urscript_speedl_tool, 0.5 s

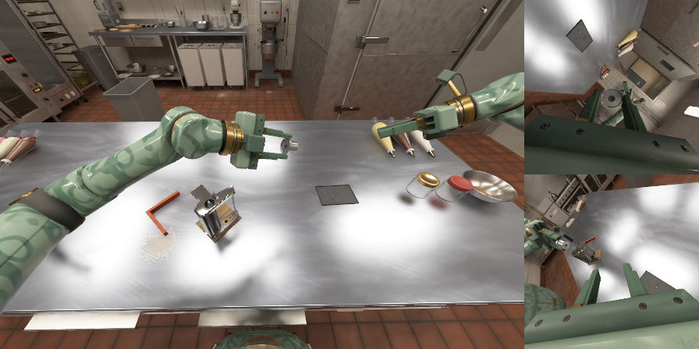R 322 257 402, -82 52 24, 47 38 80, 42. L 51 253 336, 87 38 32, 17 -84 52, 38. Base. Head 0 46. Camera 581, 0 72 69, 100 0 0

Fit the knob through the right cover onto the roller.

speedl(in_tool([-0.037, 0.062, -0.063, -0.60, -0.05, 0.22]), a=5) # right
rq_move(158) # right
speedl(in_tool([0.035, -0.045, -0.066, 0.39, 0.27, -0.52]), a=5) # left
rq_move(255) # left
set_base([0.000, 0.000, 0.000])
set_head([0.00, 0.00])
